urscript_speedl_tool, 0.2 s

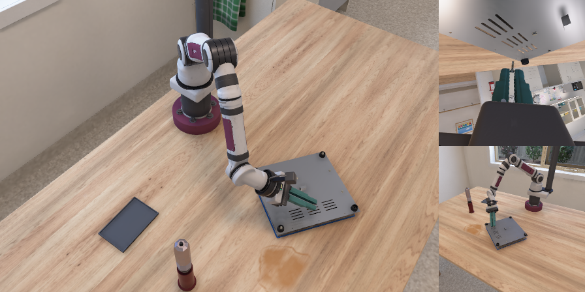R 259 898 534, 82 57 -3, 24 -29 93, 6. Camera 986, 1 77 63, 100 -1 0

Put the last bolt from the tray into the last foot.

speedl(in_tool([-0.104, 0.069, 0.186, -0.20, -0.38, -0.62]), a=5)
rq_move(255)
